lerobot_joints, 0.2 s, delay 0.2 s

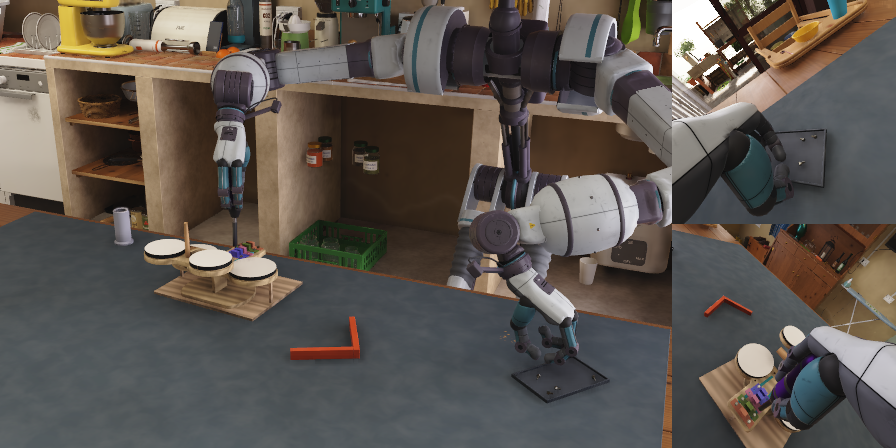R joints 34 80 -3 117 77 -60 8, 626 -456 955, -1 -1 -100, 94 34 -1, 25, tips 22 36 152, 34 80 154, 9 82 153. L joints 100 42 -90 99 50 -110 144, 725 268 787, 4 2 -100, -6 -100 -2, 0, tips 24 -45 133, 27 -72 136, 8 -54 93. Torso joints 418. Base. Camera 2017 472 1547, -84 -41 -37, -44 90 0
{"right_j1.pos": 33.6, "right_j2.pos": 80.3, "right_j3.pos": -3.3, "right_j4.pos": 116.9, "right_j5.pos": 76.8, "right_j6.pos": -59.8, "right_j7.pos": 8.3, "right_grip.pos": 21, "right_thumb_x.pos": 21.8, "right_thumb_y.pos": 36.0, "right_thumb_z.pos": 152.4, "right_index_x.pos": 33.8, "right_index_y.pos": 80.5, "right_index_z.pos": 154.3, "right_middle_x.pos": 9.4, "right_middle_y.pos": 81.7, "right_middle_z.pos": 153.4, "left_j1.pos": 99.7, "left_j2.pos": 41.5, "left_j3.pos": -90.1, "left_j4.pos": 99.2, "left_j5.pos": 50.0, "left_j6.pos": -110.4, "left_j7.pos": 143.8, "left_grip.pos": 0, "left_thumb_x.pos": 23.8, "left_thumb_y.pos": -44.7, "left_thumb_z.pos": 133.4, "left_index_x.pos": 27.1, "left_index_y.pos": -71.8, "left_index_z.pos": 135.6, "left_middle_x.pos": 8.1, "left_middle_y.pos": -54.1, "left_middle_z.pos": 92.8, "t1.pos": 418.3, "forward.pos": 0.0, "left.pos": 0.0, "turn_left.pos": 0.0}

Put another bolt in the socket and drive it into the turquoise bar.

{"right_j1.pos": 35.3, "right_j2.pos": 80.5, "right_j3.pos": -3.5, "right_j4.pos": 117.0, "right_j5.pos": 77.6, "right_j6.pos": -61.0, "right_j7.pos": 8.4, "right_grip.pos": 9, "right_thumb_x.pos": 23.7, "right_thumb_y.pos": 64.0, "right_thumb_z.pos": 142.5, "right_index_x.pos": 31.5, "right_index_y.pos": 69.9, "right_index_z.pos": 151.3, "right_middle_x.pos": 8.6, "right_middle_y.pos": 66.0, "right_middle_z.pos": 146.7, "left_j1.pos": 99.7, "left_j2.pos": 41.6, "left_j3.pos": -90.1, "left_j4.pos": 99.2, "left_j5.pos": 50.0, "left_j6.pos": -110.4, "left_j7.pos": 143.8, "left_grip.pos": 0, "left_thumb_x.pos": 23.8, "left_thumb_y.pos": -44.8, "left_thumb_z.pos": 133.4, "left_index_x.pos": 26.8, "left_index_y.pos": -72.2, "left_index_z.pos": 135.8, "left_middle_x.pos": 8.0, "left_middle_y.pos": -54.1, "left_middle_z.pos": 92.9, "t1.pos": 418.4, "forward.pos": 0.2, "left.pos": 0.0, "turn_left.pos": 0.0}
